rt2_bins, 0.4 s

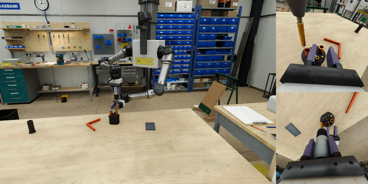R 585 19 293, 0 0 -100, 16 -99 0, 37. L 555 -38 125, 98 1 -18, 1 -100 0, 32. Base. Camera 1534 801 689, -81 -49 -32, -52 86 -1

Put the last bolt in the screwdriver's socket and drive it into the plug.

0 128 128 128 128 128 128 254 132 123 125 128 126 154 168 128 128 128
